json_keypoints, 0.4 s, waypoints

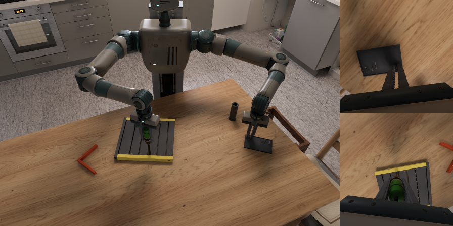R 663 -60 159, 0 0 -100, -34 -94 0, 37. L 518 490 15, 0 0 -100, -26 -96 0, 10. Base. Camera 1431 92 1114, -70 -4 -71, -4 100 -2
{"right": {"points": [663.3, -60.8, 279.1, 673.1, -33.9, 159.2, 653.7, -87.1, 159.1]}, "left": {"points": [517.9, 489.9, 135.0, 513.8, 475.3, 15.0, 521.7, 504.3, 15.0]}, "base": [0.0, 0.0, 0.000]}

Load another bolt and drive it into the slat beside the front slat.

{"right": {"points": [663.6, -61.0, 273.4, 671.1, -38.8, 153.4, 655.2, -82.6, 153.3]}, "left": {"points": [518.1, 489.9, 133.7, 515.2, 480.0, 13.7, 520.6, 499.2, 13.6]}}
